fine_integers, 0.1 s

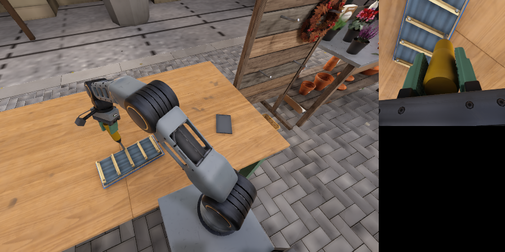R 523 306 219, -19 19 -96, 69 72 0, 36. Base. Camera 8 138 774, 56 -23 -79, -38 -92 0
52344,30598,21930,-10754,-26780,-1486,3589,0,0,0

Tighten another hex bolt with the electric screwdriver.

52344,30610,21588,-10769,-26795,-1476,2590,0,0,0
